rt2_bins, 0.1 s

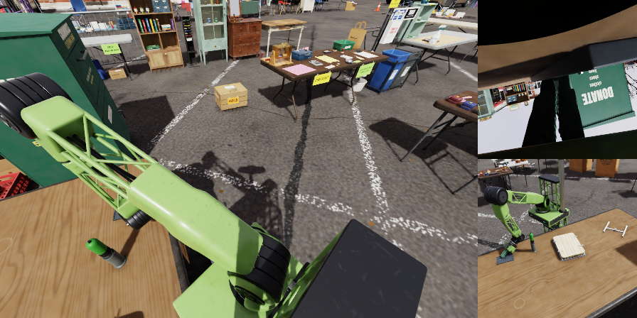R 740 176 12, 89 0 -47, 0 100 0, 6. Base. Camera -1 138 790, 51 -49 -71, -70 -72 0

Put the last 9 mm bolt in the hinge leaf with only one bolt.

0 127 126 133 127 129 126 243 128 128 128
